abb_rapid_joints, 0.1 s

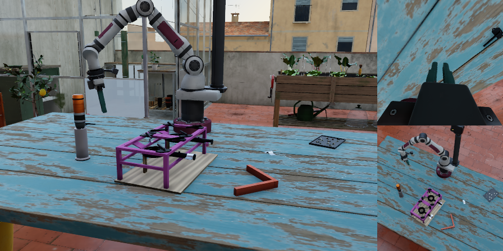R joints 66 35 100 -23 63 -28, 135 -358 100, -14 10 -99, -78 -62 5, 12. Camera 1343 339 364, -94 -25 -24, -26 97 1
MoveAbsJ [66.2,35.4,99.6,-23.1,62.8,-27.5], vmax, fine, tool0;
g_MoveTo 11.5;

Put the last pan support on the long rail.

MoveAbsJ [72.0,41.0,91.5,-22.9,63.2,-24.5], vmax, fine, tool0;
